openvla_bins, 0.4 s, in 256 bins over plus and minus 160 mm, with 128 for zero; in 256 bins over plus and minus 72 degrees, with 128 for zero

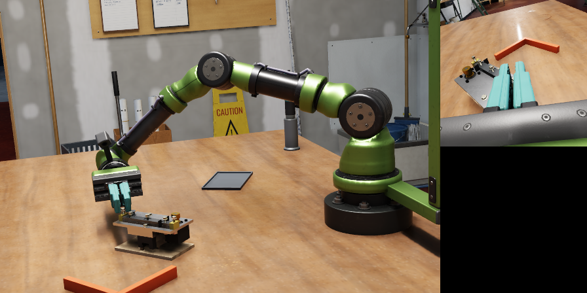R -185 107 1286, 23 34 -91, -97 13 -20, 8. Camera 455, -7 -97 -22

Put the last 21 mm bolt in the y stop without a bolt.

126 129 127 126 128 127 1
